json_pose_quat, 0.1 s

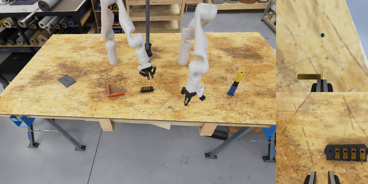R 419 37 134, 0 28 -96, 11 -95 -28, 18. L 613 292 70, 0 -5 -100, 91 -42 3, 0. Camera 1360 70 965, -68 -10 -73, -8 99 -5
{"right": {"position": [0.419, 0.037, 0.134], "rotation": [0.142, -0.988, -0.055, -0.009], "gripper": 0.018}, "left": {"position": [0.613, 0.292, 0.070], "rotation": [0.024, 0.842, 0.538, -0.013], "gripper": 0.000}}

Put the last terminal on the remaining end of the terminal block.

{"right": {"position": [0.415, 0.037, 0.152], "rotation": [0.228, -0.973, -0.036, -0.006]}, "left": {"position": [0.587, 0.268, 0.088], "rotation": [0.060, 0.759, 0.646, -0.055]}}
